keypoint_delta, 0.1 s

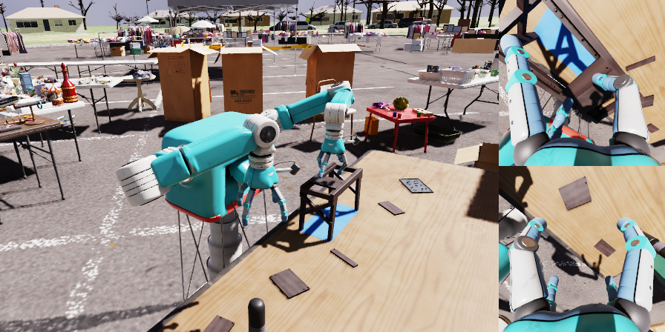R 20 444 786, -1 100 1, -58 0 -81, 124, tips 0 -69 123, 69 0 123, 0 69 123, -69 0 123. L 289 502 1167, 0 100 0, 80 0 -60, 44, tips 0 29 123, 93 0 111, 0 -29 123, -96 0 109. Base. Camera 722, -1 38 93, 100 2 0

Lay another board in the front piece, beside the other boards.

R500500500498500496503500504t500500500i500500500m500500500r500500500 L498499498507500494494500504t500504500i503500497m500495500r499500499 B500500500
